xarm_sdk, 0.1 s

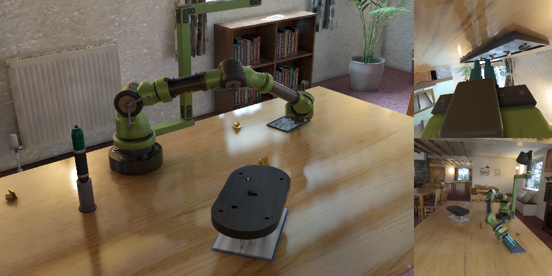R 76 631 26, -64 52 -56, -63 -77 0, 11. Camera 1268 -612 718, -74 52 -42, 58 81 -2
arm.set_servo_cartesian([76.0, 631.1, 26.3, -179.8, 55.7, -39.2])
arm.set_gripper_position(100)

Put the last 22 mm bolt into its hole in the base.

arm.set_servo_cartesian([76.0, 631.1, 22.3, -179.8, 55.7, -39.2])
